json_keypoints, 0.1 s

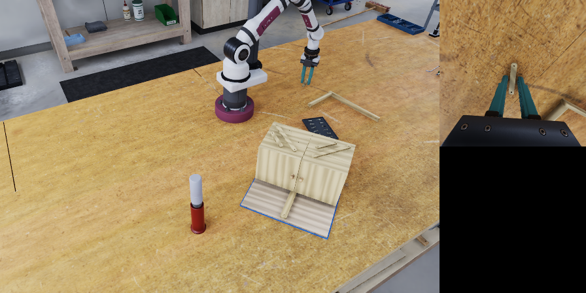R -26 431 12, 0 0 -100, 85 53 0, 22. Camera 1007 -669 880, -64 38 -67, 50 86 1
{"arm": {"points": [-25.9, 431.1, 132.5, -43.6, 420.3, 12.4, -8.5, 442.5, 12.5]}}

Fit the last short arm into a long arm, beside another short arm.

{"arm": {"points": [-25.9, 430.9, 131.0, -34.4, 426.0, 11.0, -17.5, 436.7, 11.0]}}
